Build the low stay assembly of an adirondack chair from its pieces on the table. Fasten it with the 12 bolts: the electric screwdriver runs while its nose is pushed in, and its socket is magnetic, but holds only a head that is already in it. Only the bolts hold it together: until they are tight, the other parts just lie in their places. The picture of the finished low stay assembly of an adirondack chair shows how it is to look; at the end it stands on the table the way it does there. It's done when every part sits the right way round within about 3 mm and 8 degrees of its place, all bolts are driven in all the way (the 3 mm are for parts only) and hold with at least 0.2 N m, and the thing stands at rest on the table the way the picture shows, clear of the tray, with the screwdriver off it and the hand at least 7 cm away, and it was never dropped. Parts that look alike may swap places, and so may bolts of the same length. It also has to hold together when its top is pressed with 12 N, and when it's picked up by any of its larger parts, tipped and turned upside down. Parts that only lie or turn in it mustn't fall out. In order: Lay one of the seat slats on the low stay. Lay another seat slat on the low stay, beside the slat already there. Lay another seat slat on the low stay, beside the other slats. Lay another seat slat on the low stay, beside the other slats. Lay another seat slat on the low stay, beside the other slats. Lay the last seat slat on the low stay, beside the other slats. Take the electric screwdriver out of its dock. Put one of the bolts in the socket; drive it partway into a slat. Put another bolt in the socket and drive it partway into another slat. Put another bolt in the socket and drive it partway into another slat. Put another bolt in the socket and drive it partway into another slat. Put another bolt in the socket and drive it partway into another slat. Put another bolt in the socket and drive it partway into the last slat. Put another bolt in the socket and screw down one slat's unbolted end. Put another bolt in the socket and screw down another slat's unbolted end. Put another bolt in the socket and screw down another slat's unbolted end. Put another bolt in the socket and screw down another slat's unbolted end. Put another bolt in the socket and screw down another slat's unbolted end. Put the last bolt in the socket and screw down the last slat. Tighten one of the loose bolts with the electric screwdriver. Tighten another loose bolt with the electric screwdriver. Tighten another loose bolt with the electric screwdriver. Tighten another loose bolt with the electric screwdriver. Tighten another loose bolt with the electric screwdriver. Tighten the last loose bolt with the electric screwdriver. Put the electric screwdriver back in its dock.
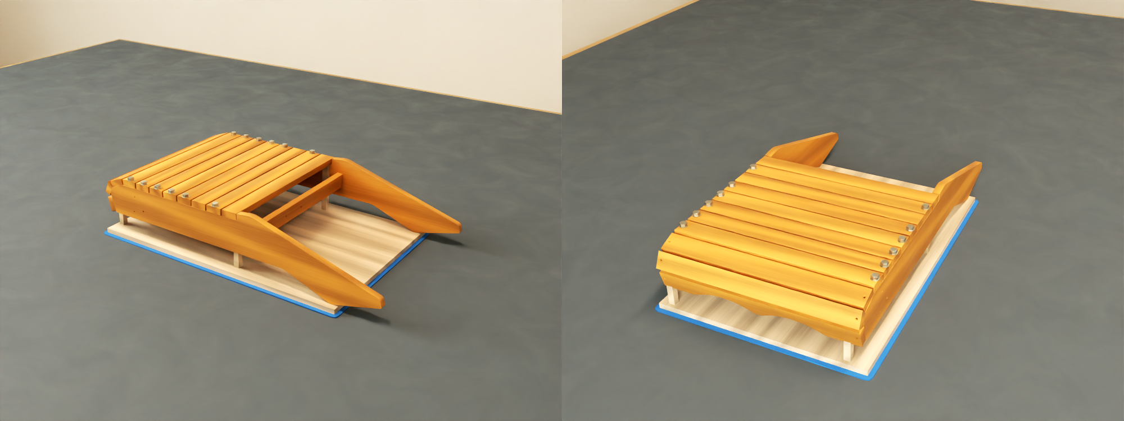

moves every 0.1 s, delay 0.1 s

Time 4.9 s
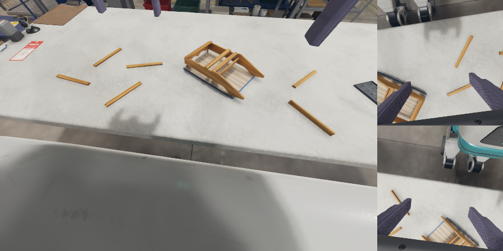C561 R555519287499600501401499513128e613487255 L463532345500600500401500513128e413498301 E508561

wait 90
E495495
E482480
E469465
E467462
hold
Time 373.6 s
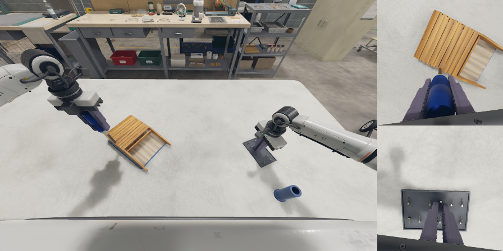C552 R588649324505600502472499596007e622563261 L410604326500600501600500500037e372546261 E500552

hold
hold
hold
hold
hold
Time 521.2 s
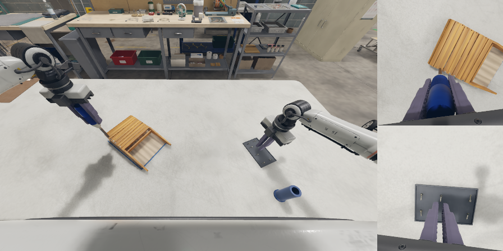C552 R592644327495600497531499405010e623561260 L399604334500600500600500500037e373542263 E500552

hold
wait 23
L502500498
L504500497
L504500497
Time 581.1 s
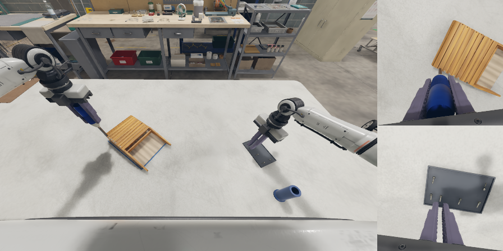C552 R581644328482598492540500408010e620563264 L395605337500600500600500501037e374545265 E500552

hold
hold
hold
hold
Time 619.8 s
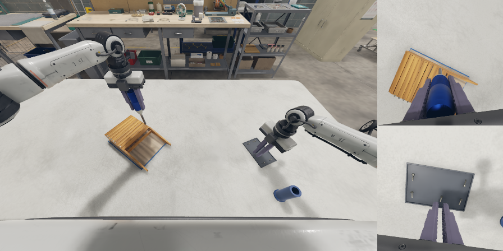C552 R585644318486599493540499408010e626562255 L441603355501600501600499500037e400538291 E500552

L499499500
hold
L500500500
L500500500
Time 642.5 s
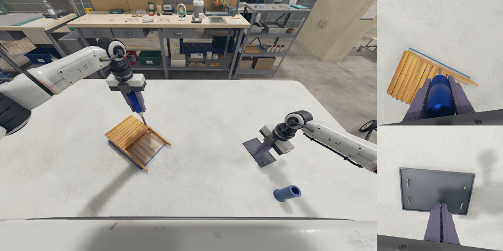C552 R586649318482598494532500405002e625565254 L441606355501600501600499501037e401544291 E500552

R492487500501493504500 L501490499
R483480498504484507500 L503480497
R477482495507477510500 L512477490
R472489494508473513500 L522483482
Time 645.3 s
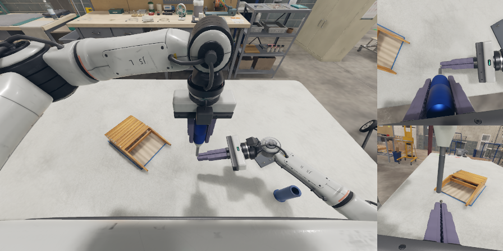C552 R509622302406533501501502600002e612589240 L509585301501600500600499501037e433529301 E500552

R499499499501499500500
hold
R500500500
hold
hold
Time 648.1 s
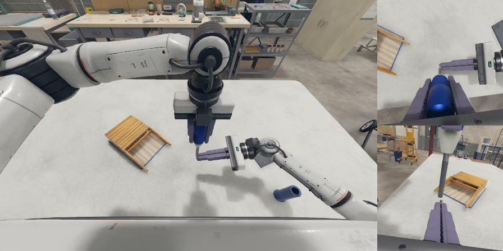C552 R509622302406533500500500600002e612589240 L509587302501600500600499500037e433530301 E500552

L500503502
L500503501
L500502500
hold
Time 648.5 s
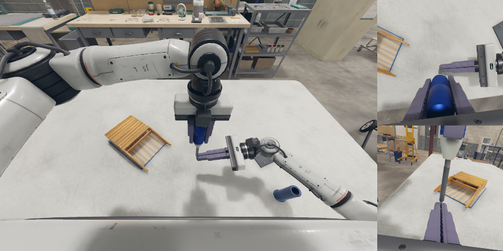C552 R509622302406533500500500600002e612589240 L509589303501600500600499501037e433531301 E500552

R500499500 L500501499
hold
L500500500
R500498500
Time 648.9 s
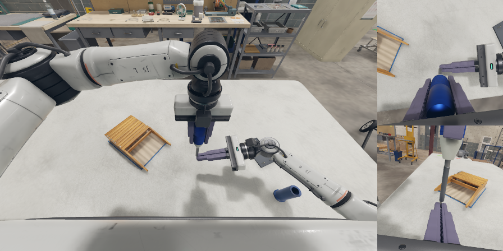C552 R509623302406533500500500600002e612589240 L509589303501600501600499501037e433531301 E500552

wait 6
R500499500500500501500
hold
hold
hold
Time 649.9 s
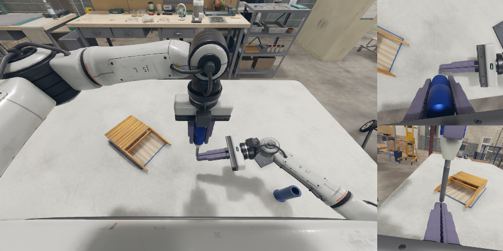C552 R509622302406533500500500600002e612589240 L509589303501600500600499500037e433531301 E500552

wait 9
L499500499
L498499498
L498500498
hold
L500499500
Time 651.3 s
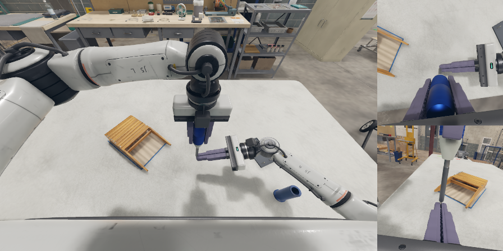C552 R509622302406533500500500600002e612589240 L508589302502600501600498501037e432532301 E500552

L501499503
L501500503
L500500502
R500499499 L500499500
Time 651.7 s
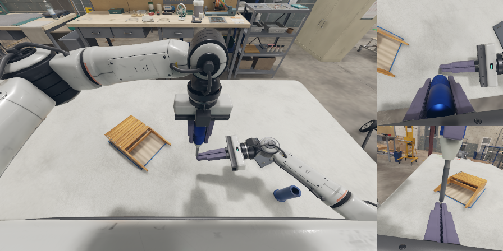C552 R509622303406533501501500600002e612589240 L509589303501600500600499501037e433532301 E500552

L501499497
L501500496
hold
L500499500
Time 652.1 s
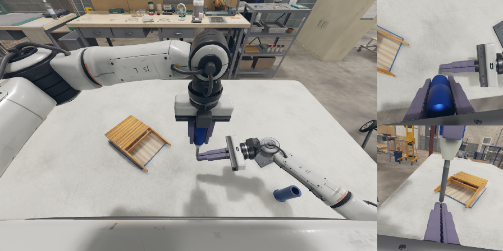C552 R509622302406533500500500600002e612589240 L509589302500600501600500501037e433531301 E500552

L499499502
hold
L499500501
L499500500500510500500
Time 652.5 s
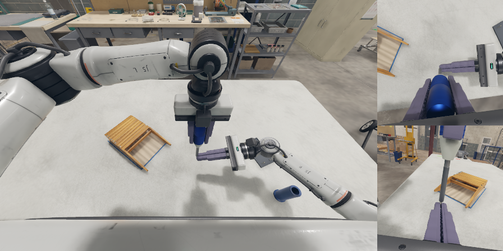C552 R509622302406533500500500600002e612589240 L509589303501600500600499500037e433531301 E500552

L499500500500529500500
L500500500500542500500
L500499500500545500500
L501499500500545500500
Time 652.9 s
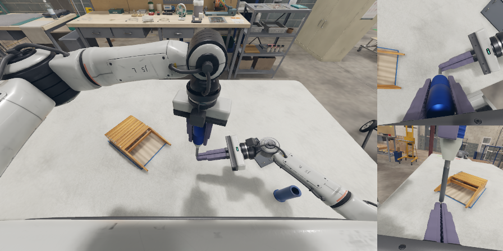C552 R509622302406533500500500600002e612589240 L508589302501600500593499463037e432532301 E500552

L500499499500545500500
L500500500501545500500
L500500500500530500500
L500499500499507500500
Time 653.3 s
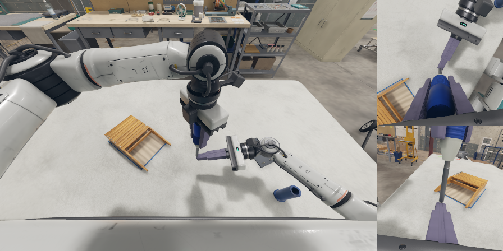C552 R509622302405533500500500600000e612589240 L508589302501600500548500412037e433532301 E500552

L500499500500493500500
L501500499500490500500
L501500500500493500500
hold
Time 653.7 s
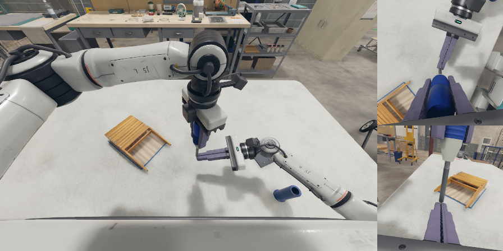C552 R509622302406533500500500600002e612589240 L508589302500600499548499412037e433532301 E500552

L500499500500499499500
hold
hold
L501501500
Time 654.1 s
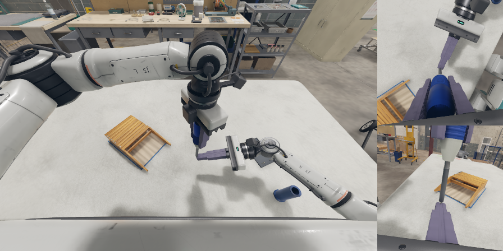C552 R509622302406533500500500600000e612589240 L508589302500600500550500414036e433532301 E500552

L501500500
R499500500 L501498499
hold
hold
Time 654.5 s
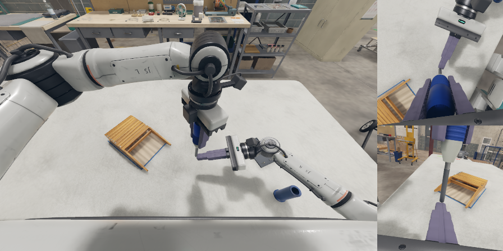C552 R509622302405533500500500600000e612589240 L508590302499600500551500414037e433532301 E500552

hold
hold
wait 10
R500500500500500500514
R500500500500500500510
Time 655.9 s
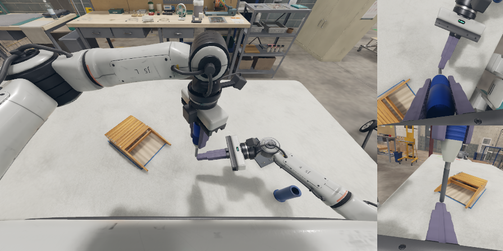C552 R509622302405532500500500600000e612589240 L508590302499600500551500414037e433532301 E500552

hold
R499501500
hold
hold
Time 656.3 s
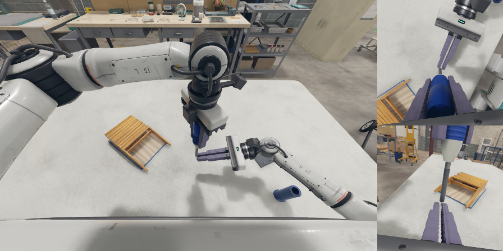C552 R509622302405532500500500600011e612589240 L508589302500600499550499414037e433532301 E500552

hold
L500498500
L500495500
L500491500
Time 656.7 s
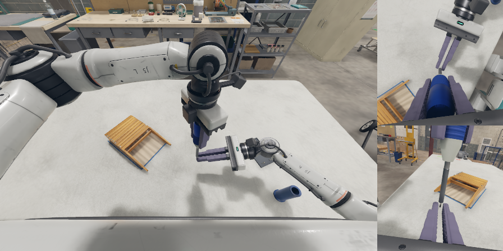C552 R509622302405532500500500600010e611589240 L508589302501600499550499414037e433532301 E500552

L500489500
L500489500
L499492500
L499495500
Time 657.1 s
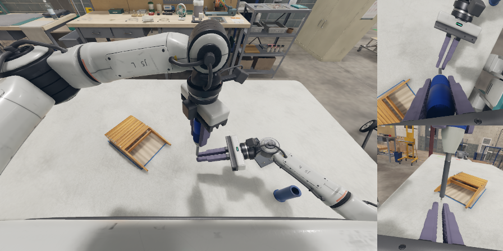C552 R509622302405532500500500600010e611589240 L508586302501600499550499414037e433530301 E500552

L500498500
hold
hold
hold
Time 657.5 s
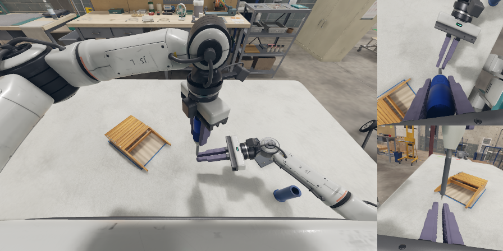C552 R509622302405532500500500600010e611589240 L508585302501600499550499414037e433530301 E500552

hold
hold
hold
hold
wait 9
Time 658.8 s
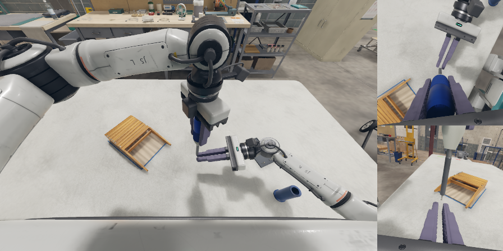C552 R509622302405532500500500600010e611589240 L508585302501600499550499414037e433530301 E500552

hold
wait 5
L500498500
R503499500 L500495500
R508498500 L499492501
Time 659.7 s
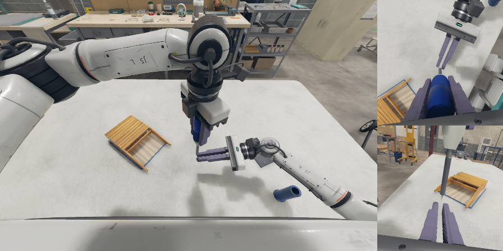C552 R509622302405532500500500600010e611589240 L508585302501600499550499414037e433530301 E500552

R522496501501500497500 L489495508500496500500
R535495502502500494500 L478499516500491500500
R538500503503499489500 L472502520500489500500
R536506503503499485500 L471504521500488500500
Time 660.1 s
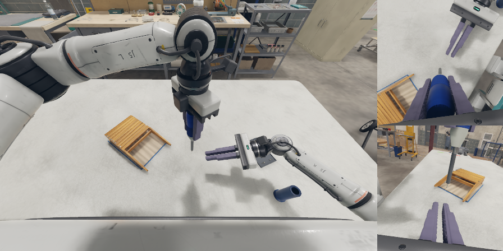C552 R520621303408539501500498600010e617584239 L502583307501600499558499418037e428529301 E500552

R536508504504499484500 L471505522500488500500
R536509504504498483500 L471504522500489500500
R536509504503498483500 L472503522501489501500
R536508504503498483500 L472503522501488501500
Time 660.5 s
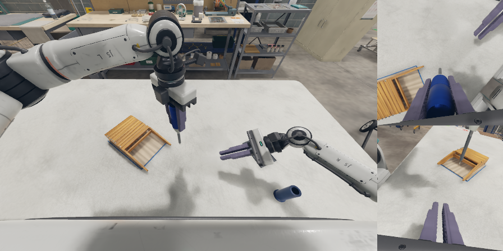C552 R536624305421561502497492600010e625574239 L489586317501600499571499430037e417531298 E500552

R536508503504497483500 L472504521500488500500
R536509503503497483500 L472505521500488500500
R536508504503497483500 L471504521500489501500
R536507504503497483500 L471503522500489501500
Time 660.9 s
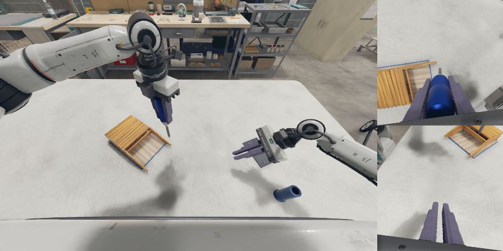C552 R552628306439579503490489599010e629566240 L476588326501600500583499444037e409533295 E500552

R537507504503497483500 L472504521501488500500
R537507504502498483500 L472504521501488500500
R537507504502497483500 L472504521500489500500
R537506504502497483500 L472504521500489500500
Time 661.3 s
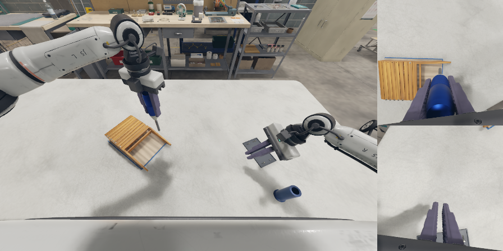C552 R568631308461592505483488598010e631561241 L464590336501600500592499460037e403534292 E500552

R537506503502497483500 L472504521501488501500
R537505503502497482500 L472504521501488501500
R537505504501497482500 L471504521500489500500
R537506504501496483500 L471504522500489500500
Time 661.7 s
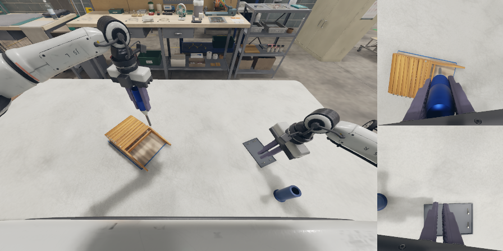C552 R585634310486599506475490596010e631559242 L451593346500600500597500477037e400534291 E500552

R538506504501496483500 L472503522501488500500
R538506503500497483500 L473503521501489500500
R530509503500498486500 L477503518501491501500
R521514502500498490500 L482504514500492501500
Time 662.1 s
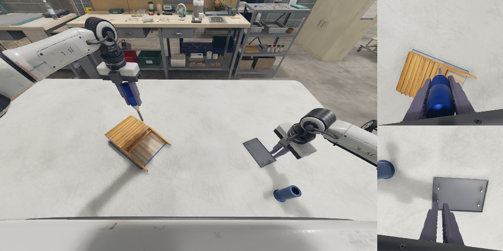C552 R601637312511599507469497595010e631559244 L438595355501600500600499494037e399535290 E500552

R512516501500499494500 L489505509
R504514500 L495506504501498500500
R500509500 L498505501
R499505500 L499502500500500500500
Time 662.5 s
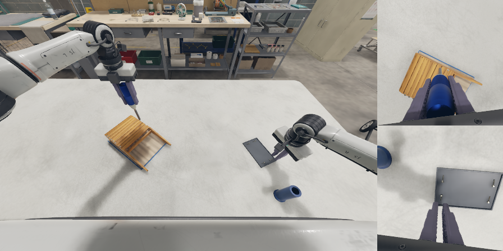C552 R605643312518598507468499595010e630562244 L434598359500600501600500501037e400536291 E500552

L500500499
R500501499
hold
hold
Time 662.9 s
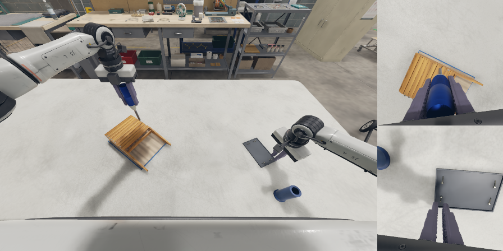C552 R605644312518598507468499595010e629562245 L434599358500600500600500500037e400536291 E500552

hold
hold
hold
hold
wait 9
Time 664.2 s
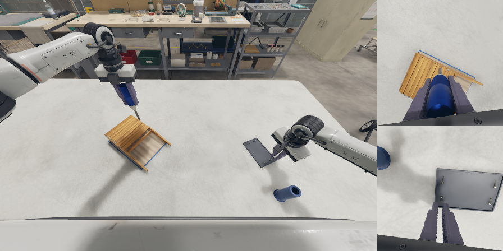C552 R605644312518598507468499595010e629562245 L434599358500600500600500500037e400536291 E500552

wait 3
L500499501
L500500503
L500502504
L500503503
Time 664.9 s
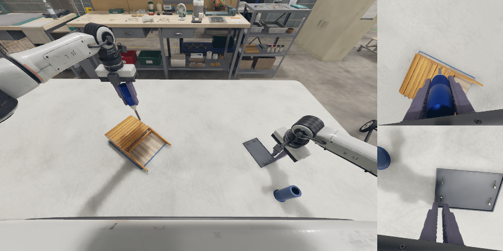C552 R605644312518598507468499595010e629562245 L434599359501600500600499500037e401536291 E500552

L500503503
L500502502
L500502500
L500502500
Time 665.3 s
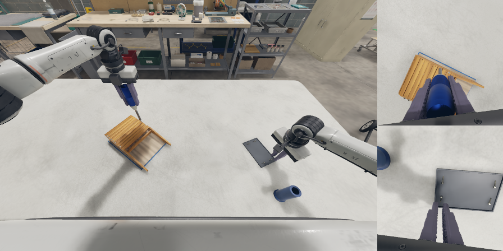C552 R605644312518598507468499595010e629562244 L434601360500600500600500500037e402537292 E500552

L500501500
L500501500
hold
L500500500
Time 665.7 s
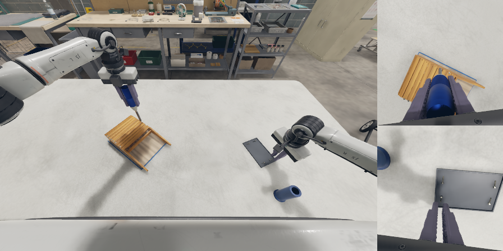C552 R605644312518598507468499595010e629562244 L434603360500600500600500500037e402538292 E500552

hold
hold
hold
hold
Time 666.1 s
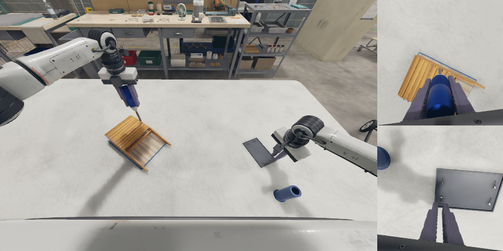C552 R605644312518598507468499595010e629562245 L434603360500600500600500500037e402538292 E500552

hold
hold
hold
hold
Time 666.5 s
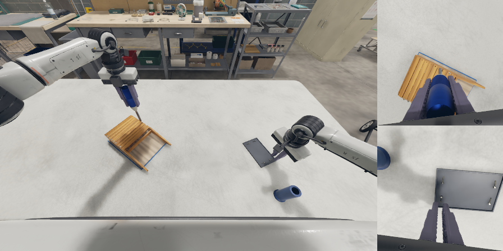C552 R605644312518598507468499595010e629562245 L434603360500600500600500500037e402538292 E500552

hold
hold
hold
hold
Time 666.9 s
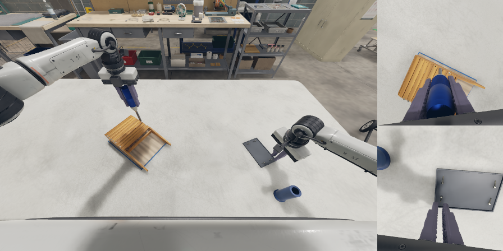C552 R605644312518598507468499595010e629562245 L434603360500600500600500500037e402538292 E500552

L500499500
L500500500
hold
hold
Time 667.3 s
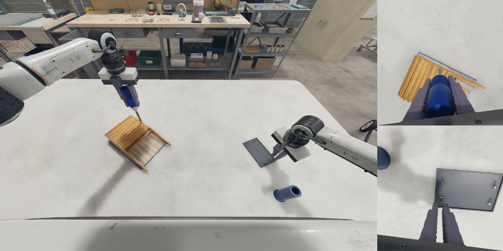C552 R605644312518598507468499595010e629562245 L434603360500600500600500500037e402538292 E500552

L500499500
L500500500
L500501500
L500501500
